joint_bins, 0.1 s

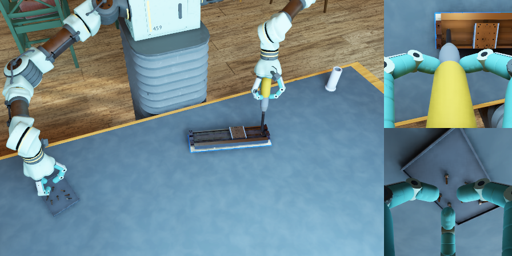R joints 50 65 -51 72 -139 105 105, 470 -555 41, 0 0 -100, 72 69 0, 25, tips 0 -20 133, 17 10 133, -18 11 133. L joints 117 52 -126 124 -118 69 -22, 471 244 177, 27 -8 -96, 24 -96 15, 24, tips 0 23 132, 16 -9 132, -16 -8 132. Torso joints 341. Base. Camera 1218 -331 986, -63 24 -73, 36 93 0

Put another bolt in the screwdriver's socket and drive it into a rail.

128 128 128 128 128 128 128 44 128 128 128 128 128 128 128 128 128 127 127 128 127 128 128 128 17 128 128 128 128 128 128 128 128 128 128 128 128 128
